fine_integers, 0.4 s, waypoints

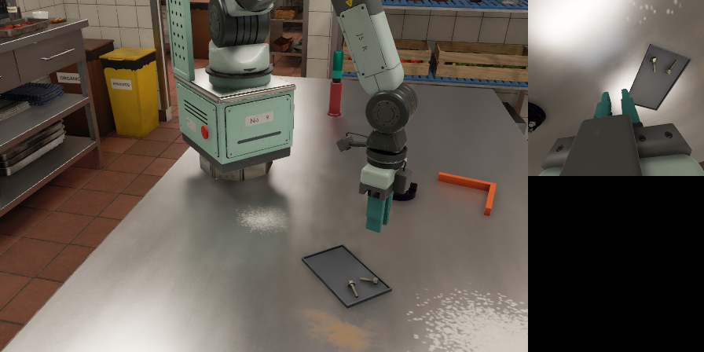R 34 -491 837, 0 0 -100, -92 -39 0, 21. Camera -540 -1012 1318, 47 76 -46, 85 -53 0
3417,-49082,83696,-26231,17284,-37,2137

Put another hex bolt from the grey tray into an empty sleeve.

-3026,-54600,82133,-27469,15175,-21,2137
